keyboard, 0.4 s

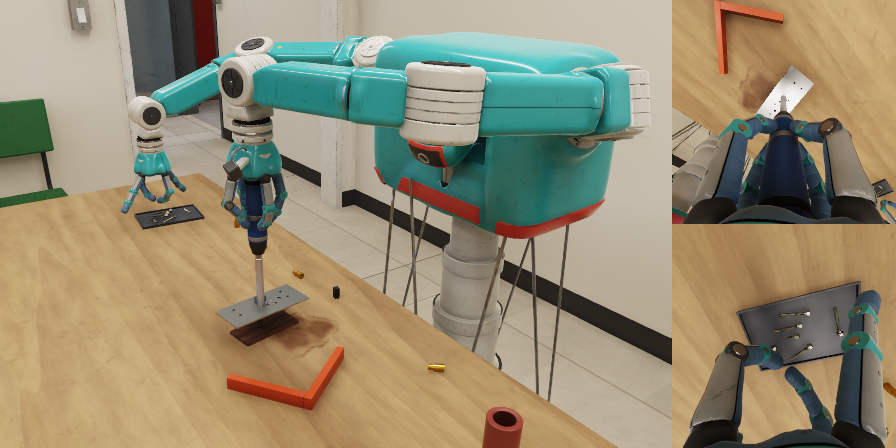R -424 506 1352, 0 100 1, 87 0 -50, 8, tips 0 -10 111, 90 0 114, 0 11 111, -96 0 109. L -121 354 869, 0 100 0, -83 0 -55, 24, tips 0 17 121, 18 0 122, 0 -20 122, -19 0 122. Base. Camera 1315, 0 38 92, 100 -1 0

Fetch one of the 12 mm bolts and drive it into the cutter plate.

L> a2 r130 s1 x15
